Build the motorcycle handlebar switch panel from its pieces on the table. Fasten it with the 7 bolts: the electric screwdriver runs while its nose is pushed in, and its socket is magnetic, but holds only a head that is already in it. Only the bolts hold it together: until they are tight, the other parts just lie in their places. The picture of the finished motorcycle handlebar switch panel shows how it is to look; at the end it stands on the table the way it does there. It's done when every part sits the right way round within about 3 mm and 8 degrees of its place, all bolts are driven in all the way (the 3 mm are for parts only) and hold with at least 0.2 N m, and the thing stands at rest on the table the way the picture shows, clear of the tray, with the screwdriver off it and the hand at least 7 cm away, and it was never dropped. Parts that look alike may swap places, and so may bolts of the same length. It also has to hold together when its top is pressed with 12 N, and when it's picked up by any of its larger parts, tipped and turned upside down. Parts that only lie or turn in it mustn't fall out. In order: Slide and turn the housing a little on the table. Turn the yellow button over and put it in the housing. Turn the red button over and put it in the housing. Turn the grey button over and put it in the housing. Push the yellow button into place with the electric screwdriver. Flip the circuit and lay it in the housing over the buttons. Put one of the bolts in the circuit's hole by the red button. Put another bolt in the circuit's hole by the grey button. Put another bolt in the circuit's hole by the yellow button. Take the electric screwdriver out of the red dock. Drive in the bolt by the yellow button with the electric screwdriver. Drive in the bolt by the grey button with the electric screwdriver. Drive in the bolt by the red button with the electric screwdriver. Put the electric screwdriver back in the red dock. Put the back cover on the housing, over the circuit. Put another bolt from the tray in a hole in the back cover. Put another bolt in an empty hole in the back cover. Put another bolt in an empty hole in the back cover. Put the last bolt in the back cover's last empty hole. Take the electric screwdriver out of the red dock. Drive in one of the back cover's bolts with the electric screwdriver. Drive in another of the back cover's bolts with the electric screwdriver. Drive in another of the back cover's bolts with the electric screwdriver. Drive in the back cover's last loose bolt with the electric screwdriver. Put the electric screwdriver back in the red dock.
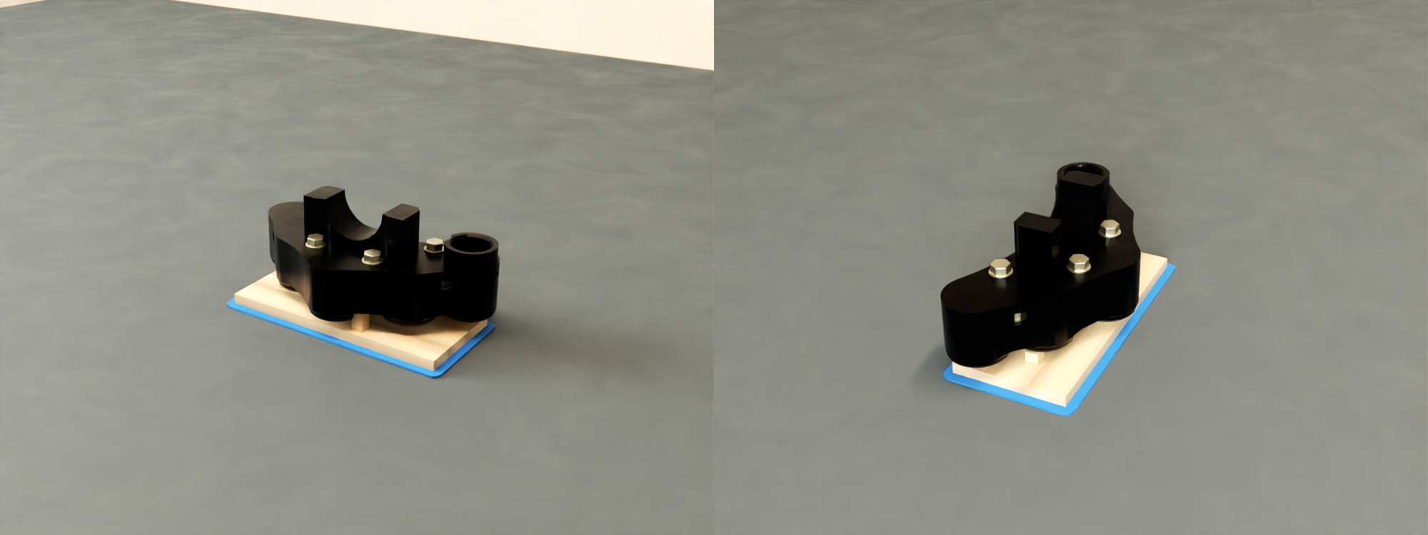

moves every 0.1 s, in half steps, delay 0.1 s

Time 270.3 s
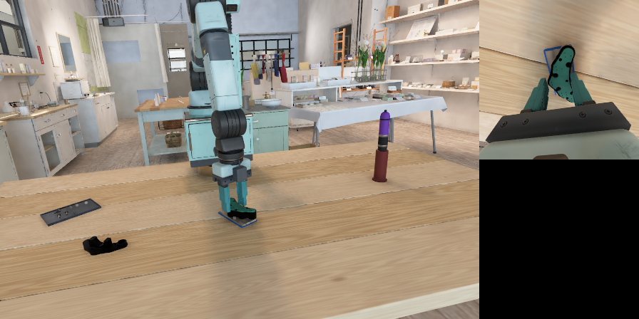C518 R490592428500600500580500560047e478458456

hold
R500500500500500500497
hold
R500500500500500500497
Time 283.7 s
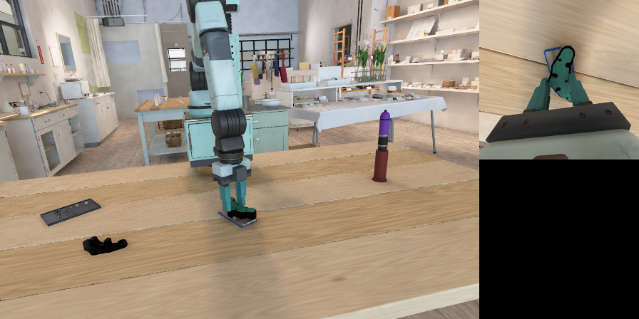C518 R490592428500600500580500560039e478457457

hold
hold
R500498500
R500492500
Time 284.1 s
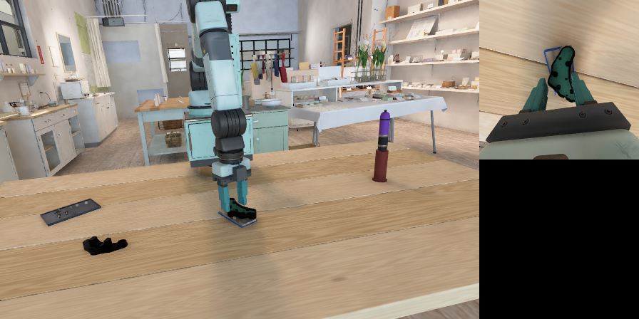C518 R490592428500600500580500560048e478457457

R499484498
R499478498
R499474498
R500478500
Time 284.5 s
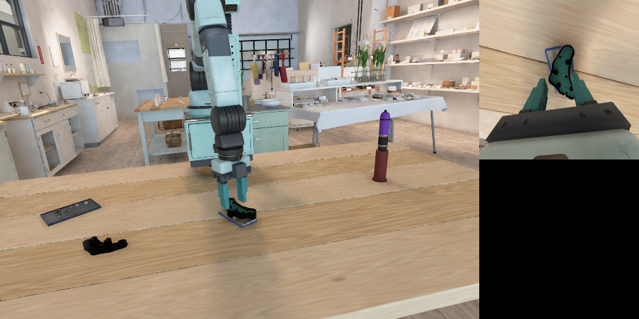C518 R489588428500600500580500560048e477454458

R500484500
hold
hold
hold
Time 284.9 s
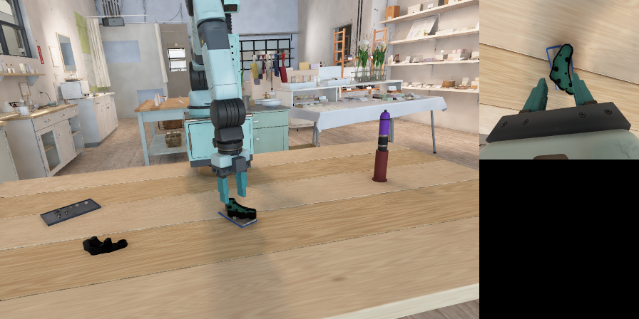C518 R489586428500600500580500560048e477453459

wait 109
R500500500500502500466
R494494502498504501500
R486484504498508501500
R464480508497520499500
R440482512497536499500
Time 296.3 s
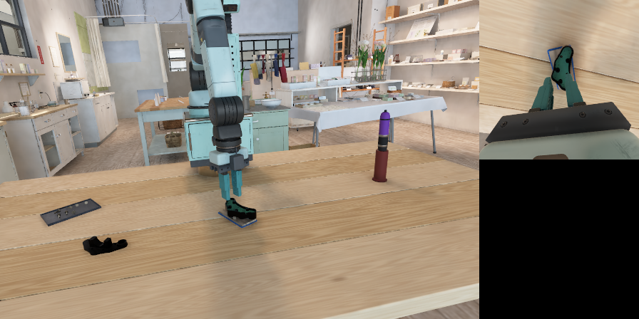C518 R486583429500600499584501554014e475450461

R418486517497550497500
R401488517497560497500
R391492519495564498500
R388492518496564500500
